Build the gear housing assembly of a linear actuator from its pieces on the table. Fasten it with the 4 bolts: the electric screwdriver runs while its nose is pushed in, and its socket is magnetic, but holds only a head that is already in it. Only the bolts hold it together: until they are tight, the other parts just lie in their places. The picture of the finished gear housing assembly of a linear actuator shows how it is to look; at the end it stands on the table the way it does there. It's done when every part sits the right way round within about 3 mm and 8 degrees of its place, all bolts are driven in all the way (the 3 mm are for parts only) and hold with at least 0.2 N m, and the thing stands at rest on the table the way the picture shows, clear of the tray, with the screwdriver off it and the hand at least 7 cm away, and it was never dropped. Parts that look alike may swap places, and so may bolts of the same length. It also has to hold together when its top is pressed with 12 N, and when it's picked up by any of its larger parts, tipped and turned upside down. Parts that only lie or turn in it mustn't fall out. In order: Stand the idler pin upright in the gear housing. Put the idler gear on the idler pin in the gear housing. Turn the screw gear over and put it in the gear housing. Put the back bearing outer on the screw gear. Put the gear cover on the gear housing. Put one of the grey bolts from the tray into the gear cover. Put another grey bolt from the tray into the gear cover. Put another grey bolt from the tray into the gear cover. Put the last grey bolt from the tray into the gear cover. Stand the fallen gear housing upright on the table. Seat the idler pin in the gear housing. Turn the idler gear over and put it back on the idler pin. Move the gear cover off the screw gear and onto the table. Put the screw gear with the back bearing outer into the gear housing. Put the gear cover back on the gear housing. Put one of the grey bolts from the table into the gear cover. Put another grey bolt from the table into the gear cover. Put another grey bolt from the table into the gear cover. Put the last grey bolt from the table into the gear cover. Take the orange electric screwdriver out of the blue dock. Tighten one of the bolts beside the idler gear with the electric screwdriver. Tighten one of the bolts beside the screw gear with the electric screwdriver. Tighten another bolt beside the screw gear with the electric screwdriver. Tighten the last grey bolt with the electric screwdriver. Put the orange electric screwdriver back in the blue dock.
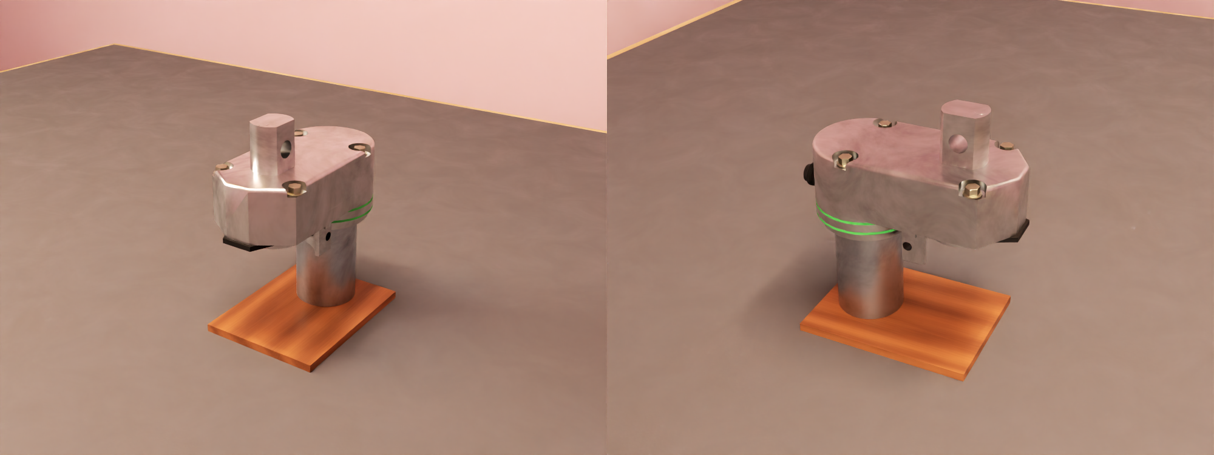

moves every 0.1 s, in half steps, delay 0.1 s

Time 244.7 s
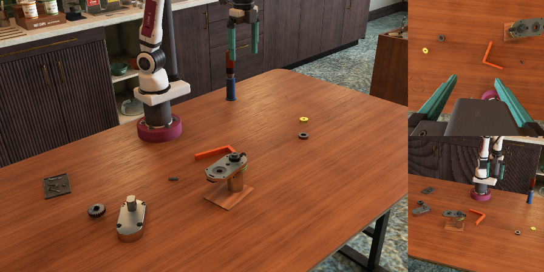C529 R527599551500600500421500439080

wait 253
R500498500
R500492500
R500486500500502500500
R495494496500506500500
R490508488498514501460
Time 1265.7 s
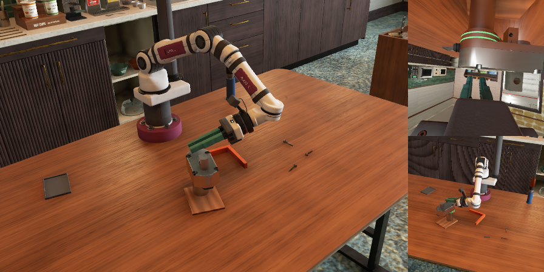C529 R484644489408531476525499403014

hold
hold
hold
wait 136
R500496500
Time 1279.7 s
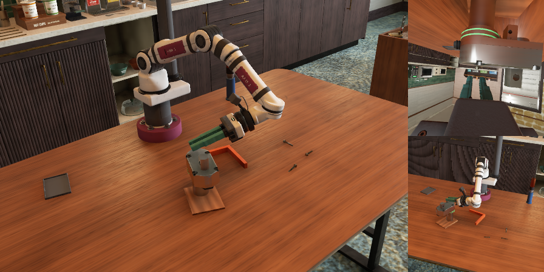C529 R485642489408531476525499403014

R500488500
R506484501501498497506
R515488505500496493500
R531496511501494487500
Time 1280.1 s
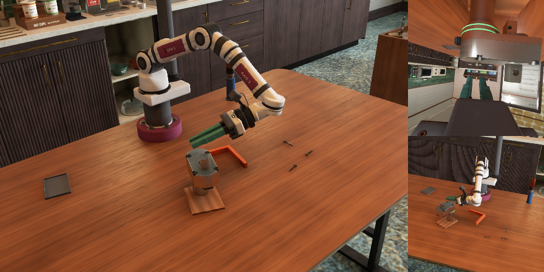C529 R485640489409532475526499403014

R550504523504490476500
R567510531506486468500
R579516536508482464500
R587520537509482461500
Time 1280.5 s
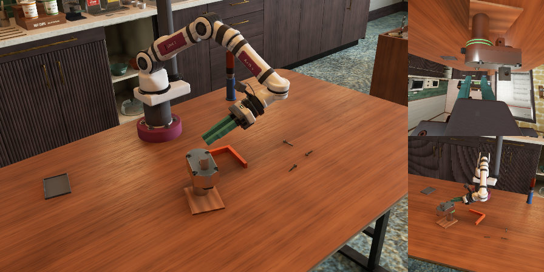C529 R497641495418549469534496406020

R589522541512482459500
R592526541514482458500
R593528543515482460500
R592530546518482461500
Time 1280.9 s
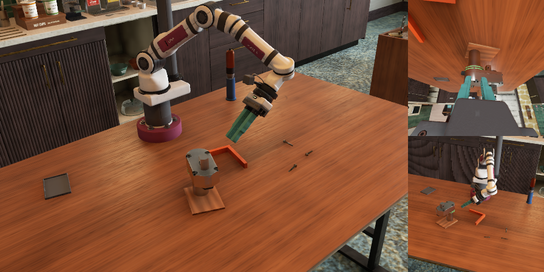C529 R515646503440571464544492411020

R591528547521482461500
R592528546522482463500
R592528546524484464500
R592528546524484464500
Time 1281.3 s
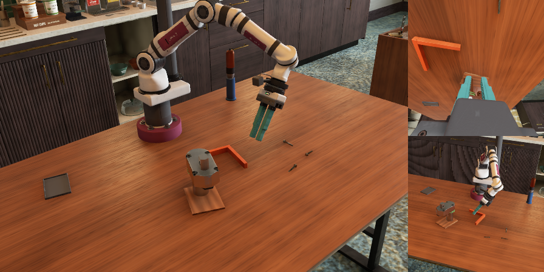C529 R532651512461586468552491415020

R591528547527484464500
R590530550528482466500
R590530550529484468500
R589532548530484469500
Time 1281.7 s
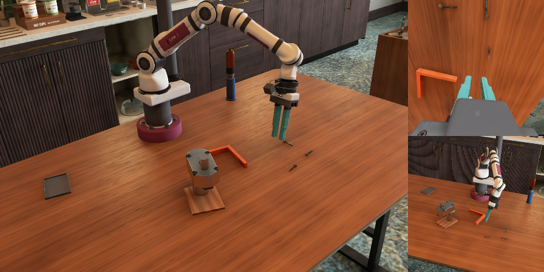C529 R551656522486597481560493420020

R588534546531484471500
R583534545531484474500
R570532541527488479500
R555530532523490483500
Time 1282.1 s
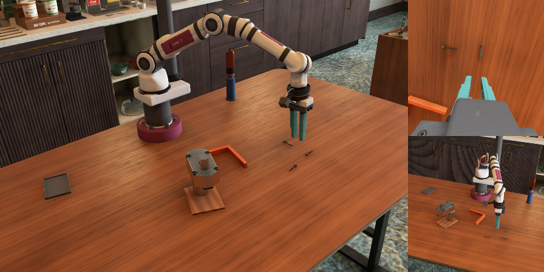C529 R568663531506600502567498426020

R540526522518492487500
R527526516511494491500
R517530508506498494500
R509530504
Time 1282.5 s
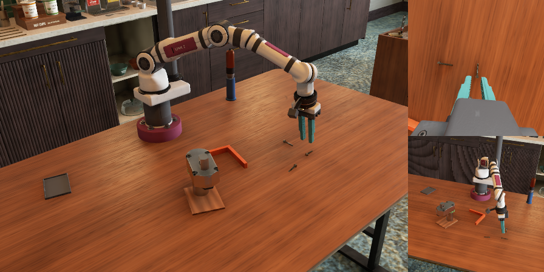C529 R577668537514598515571500430020

R506524501
R503516501
R500508500
hold
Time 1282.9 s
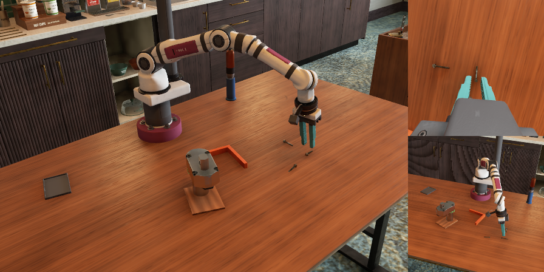C529 R579674537515598516571500430020

hold
hold
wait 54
R500500500500500500493
R503506501500498500500
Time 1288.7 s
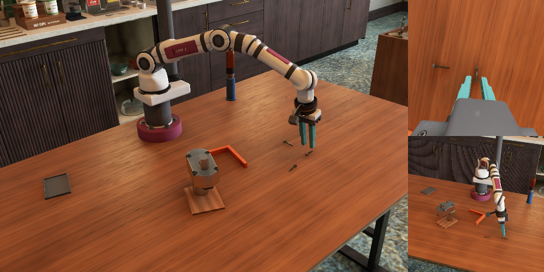C529 R578674537515598516571500430020

R506514501500496500500
R506522501500496500500
R504528502500496500500
R503528501
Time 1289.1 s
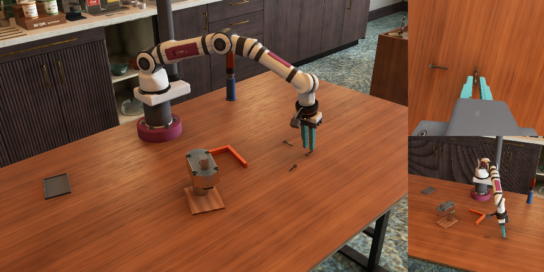C529 R579676537515598516573500431013

R501522502
R500514500
R500510500
R500508500
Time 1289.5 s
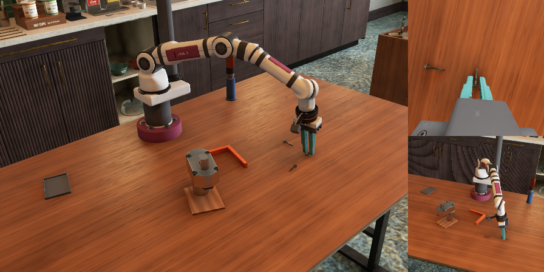C529 R579681538514598516573500432013

R503506501
hold
R500502500
R498500501500500500487
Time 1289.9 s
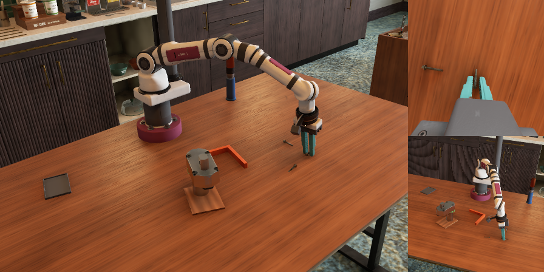C529 R580682538514598516573500432013

R500500500
hold
hold
hold
